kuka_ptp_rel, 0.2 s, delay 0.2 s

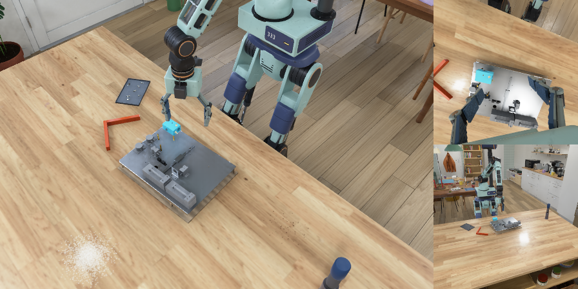R joints -29 43 -26 103 27 40 -47, 517 83 918, 0 0 -100, -58 82 0, 113. Torso joints 430. Base. Camera 1032 757 1765, -45 -47 -75, -72 69 0

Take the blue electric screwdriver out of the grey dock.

PTP_REL {A1 -0.06, A2 -0.07, A3 -0.02, A4 0.09, A5 -0.01, A6 -0.05, A7 0.02}
SET_base({forward 3.0, left 26.9, turn_left -0.01})
